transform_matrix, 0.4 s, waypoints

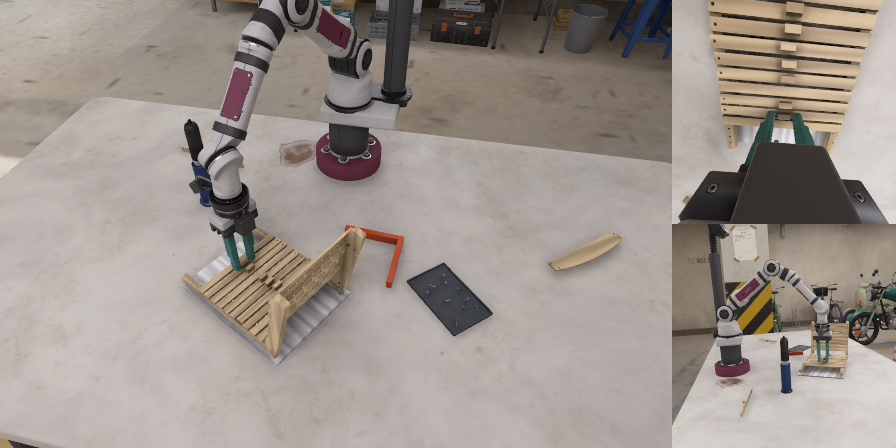R 429 -127 56, 1 1 -100, 88 -47 1, 26. Camera 993 191 765, -69 -16 -70, -22 98 -1
matrix: 0.469 0.883 0.013 0.429 0.883 -0.469 0.010 -0.127 0.015 0.007 -1.000 0.056; gripper: 0.026

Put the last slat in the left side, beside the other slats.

matrix: 0.621 0.783 0.020 0.402 0.783 -0.622 0.018 -0.171 0.027 0.005 -1.000 0.096
